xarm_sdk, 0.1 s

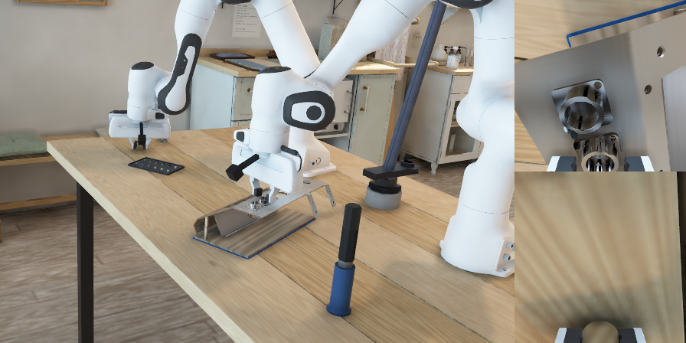R 457 -695 20, -5 -17 -98, 94 -33 1, 23. L 488 91 129, -1 0 -100, 14 -99 0, 32. Camera 1229 1119 595, -54 -78 -31, -83 55 8
right.set_servo_cartesian([457.2, -695.4, 19.7, 179.7, 10.2, 70.7])
right.set_gripper_position(241)
left.set_servo_cartesian([487.9, 90.6, 128.7, -179.9, 0.3, 8.2])
left.set_gripper_position(337)

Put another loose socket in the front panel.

right.set_servo_cartesian([458.0, -695.8, 19.9, 179.7, 10.2, 70.6])
right.set_gripper_position(0)
left.set_servo_cartesian([487.1, 89.6, 144.7, -180.0, 0.4, 8.2])
